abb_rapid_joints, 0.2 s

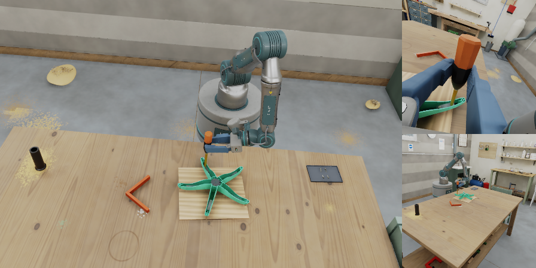R joints -19 36 130 -68 81 -14, 409 -109 168, 0 -97 -24, -100 0 0, 31. Torso joints 110. Base. Camera 1503 -129 1283, -71 -1 -70, -6 100 6
MoveAbsJ [-19.1,35.9,129.9,-67.8,81.1,-13.6], vmax, fine, tool0;
g_MoveTo 31.0;
Set_torso [110.0];
Set_base [0.0,0.0,0.0];

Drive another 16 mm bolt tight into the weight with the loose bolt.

MoveAbsJ [-19.0,36.0,129.9,-67.9,80.9,-13.1], vmax, fine, tool0;
g_MoveTo 21.8;
Set_base [0.0,0.2,0.0];
